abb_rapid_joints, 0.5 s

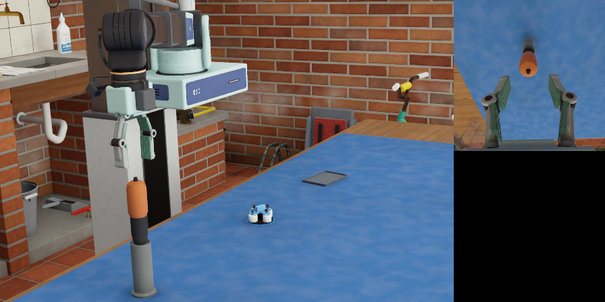R joints 58 95 270 268 0 -95 -57, 576 -845 1030, 1 0 -100, 3 100 0, 58. Torso joints 677. Base. Camera 1467 -1854 1379, -55 80 -25, 83 55 -4
MoveAbsJ [58.1,95.2,270.3,267.9,0.4,-95.0,-56.6], vmax, fine, tool0;
g_MoveTo 57.8;
Set_torso [676.6];
Set_base [0.0,0.0,0.0];

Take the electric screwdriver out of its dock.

MoveAbsJ [58.0,94.8,271.2,268.7,0.0,-94.8,-58.1], vmax, fine, tool0;
